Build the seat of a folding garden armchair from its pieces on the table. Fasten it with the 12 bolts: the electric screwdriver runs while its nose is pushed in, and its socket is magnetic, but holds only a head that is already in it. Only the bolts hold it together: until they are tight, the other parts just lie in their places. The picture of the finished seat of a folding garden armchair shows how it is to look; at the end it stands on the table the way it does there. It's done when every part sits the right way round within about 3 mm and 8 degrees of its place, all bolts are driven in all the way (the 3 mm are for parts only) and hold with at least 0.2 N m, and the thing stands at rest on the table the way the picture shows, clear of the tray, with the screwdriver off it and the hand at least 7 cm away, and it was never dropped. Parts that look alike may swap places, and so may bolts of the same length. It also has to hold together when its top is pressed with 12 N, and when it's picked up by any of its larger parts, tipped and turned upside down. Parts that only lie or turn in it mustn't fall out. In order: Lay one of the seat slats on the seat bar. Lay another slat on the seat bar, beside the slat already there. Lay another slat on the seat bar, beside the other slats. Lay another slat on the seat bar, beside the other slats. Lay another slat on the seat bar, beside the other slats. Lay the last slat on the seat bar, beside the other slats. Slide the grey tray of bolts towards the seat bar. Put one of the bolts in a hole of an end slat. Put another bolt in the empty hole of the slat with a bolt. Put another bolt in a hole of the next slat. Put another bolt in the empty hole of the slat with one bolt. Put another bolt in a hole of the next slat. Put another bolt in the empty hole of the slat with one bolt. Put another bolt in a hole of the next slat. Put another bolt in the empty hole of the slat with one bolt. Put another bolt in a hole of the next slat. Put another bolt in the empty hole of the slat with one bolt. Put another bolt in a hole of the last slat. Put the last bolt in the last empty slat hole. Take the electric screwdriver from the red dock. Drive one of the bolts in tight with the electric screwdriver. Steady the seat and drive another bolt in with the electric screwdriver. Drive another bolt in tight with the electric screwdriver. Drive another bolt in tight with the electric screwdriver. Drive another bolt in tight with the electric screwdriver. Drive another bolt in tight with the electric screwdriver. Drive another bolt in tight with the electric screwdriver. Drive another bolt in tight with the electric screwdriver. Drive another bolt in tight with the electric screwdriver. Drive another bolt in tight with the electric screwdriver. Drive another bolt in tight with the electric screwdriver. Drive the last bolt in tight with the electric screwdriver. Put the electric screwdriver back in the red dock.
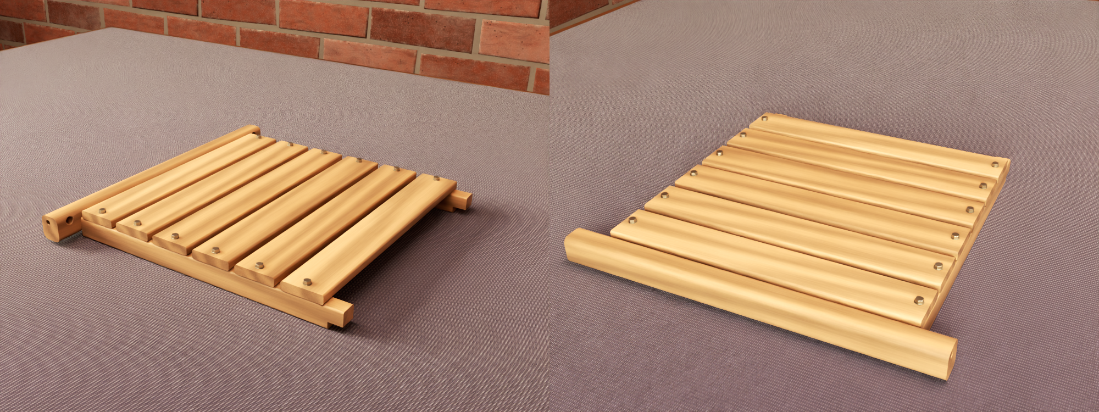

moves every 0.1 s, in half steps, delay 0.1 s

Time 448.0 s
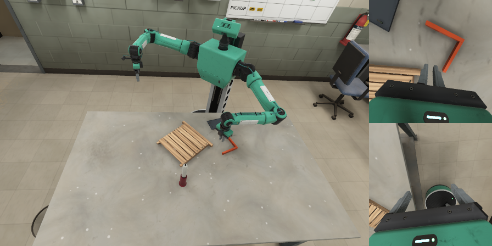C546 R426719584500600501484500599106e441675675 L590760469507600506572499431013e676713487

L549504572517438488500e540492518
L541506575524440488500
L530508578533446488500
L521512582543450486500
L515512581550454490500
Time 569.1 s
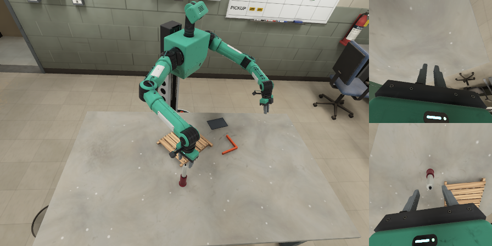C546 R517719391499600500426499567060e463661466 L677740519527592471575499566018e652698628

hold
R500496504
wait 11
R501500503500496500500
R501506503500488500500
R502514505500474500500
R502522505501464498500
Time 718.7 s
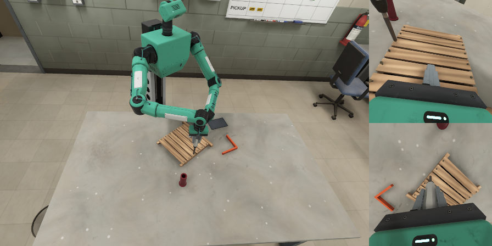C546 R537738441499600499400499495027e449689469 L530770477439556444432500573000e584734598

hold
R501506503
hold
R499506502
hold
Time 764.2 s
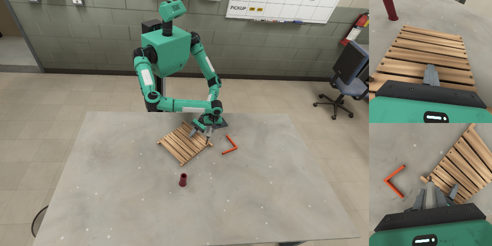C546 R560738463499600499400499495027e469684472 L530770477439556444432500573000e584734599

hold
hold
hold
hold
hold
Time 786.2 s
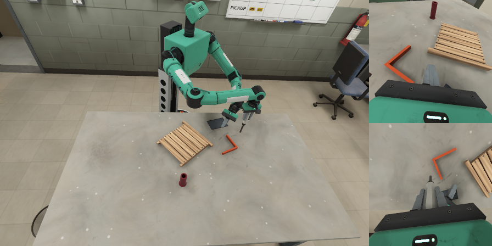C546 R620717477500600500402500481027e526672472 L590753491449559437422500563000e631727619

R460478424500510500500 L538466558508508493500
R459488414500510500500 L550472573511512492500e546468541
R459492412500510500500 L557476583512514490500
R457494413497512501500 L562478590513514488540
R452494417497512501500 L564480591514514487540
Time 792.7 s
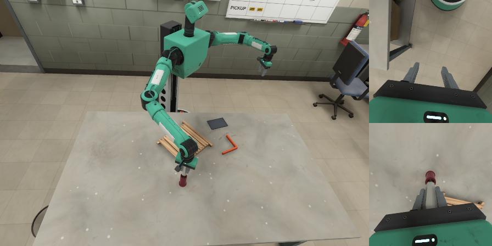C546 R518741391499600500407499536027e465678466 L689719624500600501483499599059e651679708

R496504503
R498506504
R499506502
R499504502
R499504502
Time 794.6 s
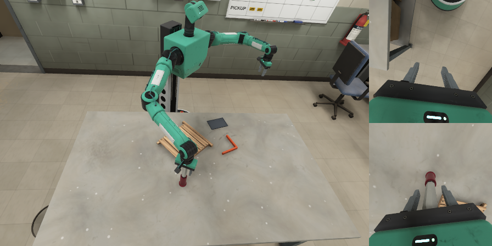C546 R518744391499600499407499536060e465679466 L689719624500600501483499599059e651679708

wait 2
R498492504
R500484504
R500472504
R501458503
R499440502
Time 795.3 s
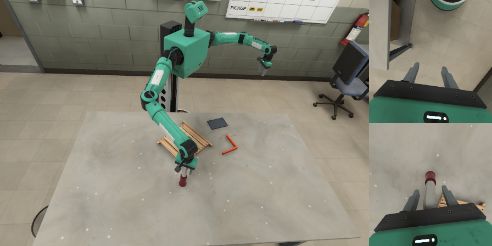C546 R518739391499600499407500536060e464677466 L689719624500600501483499599059e651679708

R496426503
R496416503
R496414503
R496422503
R497438501
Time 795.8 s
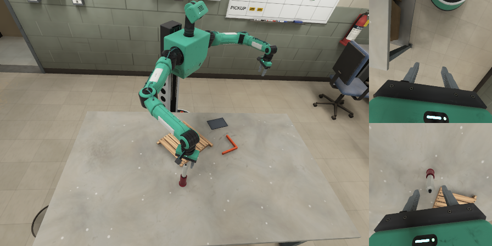C546 R518718391499600499407500536060e463671466 L689719624500600501483499599059e651679708

R499456502
R499474502
R499488502
hold
hold
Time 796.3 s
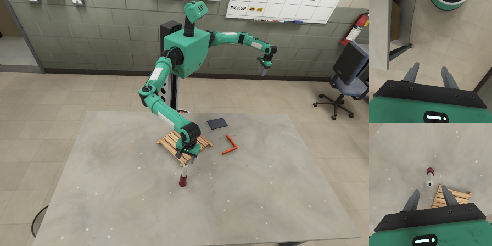C546 R518712391499600499407499536060e464669466 L689719624500600501483499599059e651679708

hold
hold
hold
hold
hold
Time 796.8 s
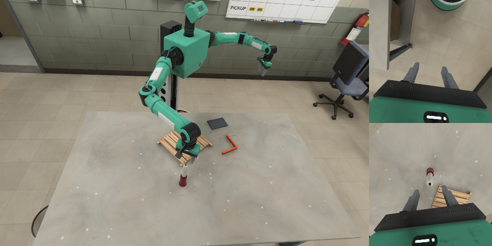C546 R518712391499600499407499536060e464669466 L689719624500600501483499599059e651679708

hold
hold
hold
hold
hold
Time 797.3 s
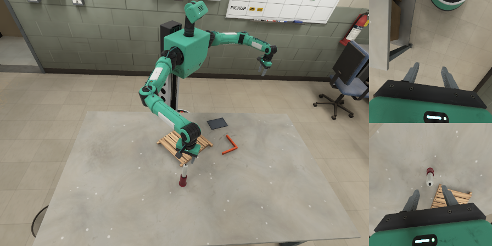C546 R518712391499600499407499536060e464670466 L689719624500600501483499599059e651679708

done
